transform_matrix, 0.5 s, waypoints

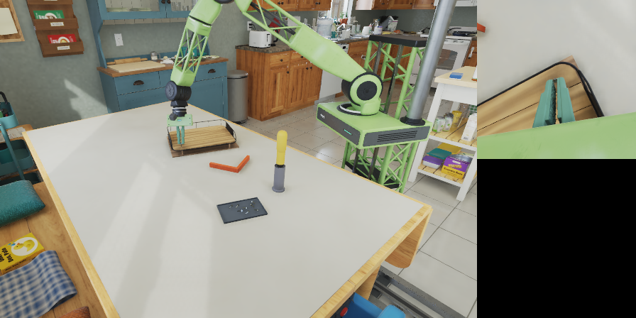R 835 -154 42, 6 34 -94, 99 -16 0, 6. Base. Camera 873 1077 600, -21 -86 -47, -97 24 -1
matrix: 0.146 0.988 0.058 0.835 0.926 -0.157 0.342 -0.154 0.347 0.004 -0.938 0.042; gripper: 0.006
base: 0.000 0.000 0.000

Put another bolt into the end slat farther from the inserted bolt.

matrix: 0.147 0.987 0.059 0.835 0.927 -0.158 0.341 -0.154 0.346 0.005 -0.938 0.039; gripper: 0.000
